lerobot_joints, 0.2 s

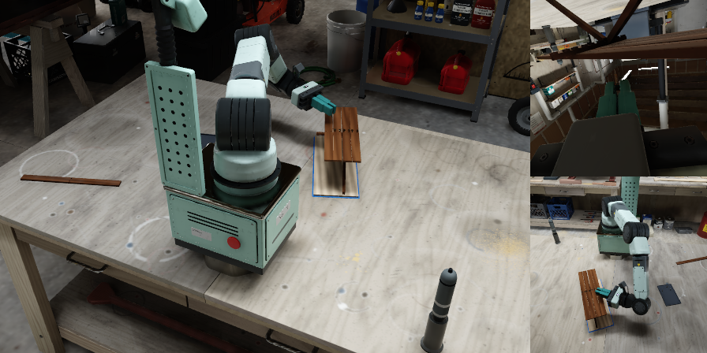R joints -25 79 -13 59 -45 103 -38, 507 -46 171, -33 -93 -13, 94 -34 1, 6. Camera -927 -554 1003, 72 37 -58, 45 -89 -1
{"j1.pos": -24.7, "j2.pos": 79.5, "j3.pos": -13.4, "j4.pos": 58.8, "j5.pos": -44.8, "j6.pos": 102.9, "j7.pos": -38.4, "grip.pos": 7}

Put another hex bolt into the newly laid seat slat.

{"j1.pos": -24.6, "j2.pos": 81.2, "j3.pos": -13.2, "j4.pos": 57.5, "j5.pos": -45.0, "j6.pos": 102.1, "j7.pos": -38.6, "grip.pos": 0}
